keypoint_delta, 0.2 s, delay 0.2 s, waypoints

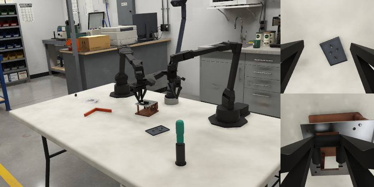R -32 535 1703, -1 100 -1, 60 1 80, 33. L 162 446 1450, -1 100 0, 12 0 -99, 62. Camera 632, -2 28 96, 100 6 0

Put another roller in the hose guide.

R499507498508501512497499497 L498501500503500500502500500
